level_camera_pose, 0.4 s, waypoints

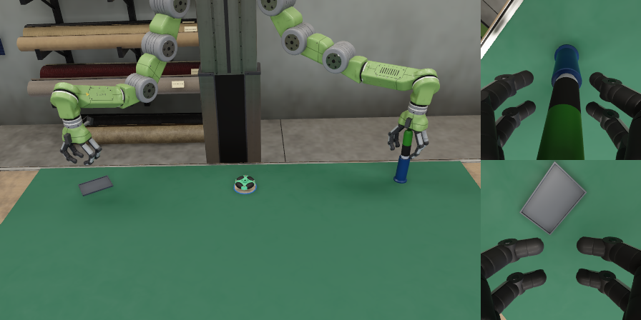R -581 822 1259, 0 100 0, 95 0 -32, 30, tips 18 -23 131, 18 23 131, -18 23 131, -18 -23 131. L 558 833 1294, -10 99 -4, 68 4 -73, 58, tips 18 37 147, 18 -37 147, -18 -36 146, -18 37 147. Base. Camera 963, -2 55 83, 100 3 0
R355705565500600500595500468030t500500500i500500500m500500500r500500500 L639708573490599496568504427058t500500500i500500500m500500500r500500500 B500500500

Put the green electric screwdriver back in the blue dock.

Ri500501500 L640691573490599496568504427058
